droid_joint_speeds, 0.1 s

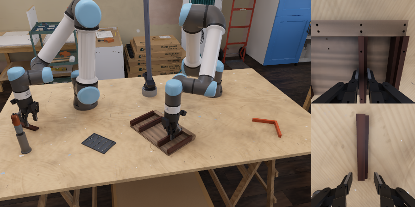R joints -77 -7 144 137 90 -132, 263 -693 817, 0 0 -100, -83 56 0, 50. L joints 29 26 106 133 89 149, 501 18 800, 1 -1 -100, 87 50 0, 15. Camera 1469 -268 1615, -83 18 -53, 20 98 1

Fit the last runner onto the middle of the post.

[-0.01, 0.15, 0.05, 0.20, 0.00, -0.01, 0.47, 0.00, 0.00, 0.00, 0.00, 0.00, 0.00, 1.00]
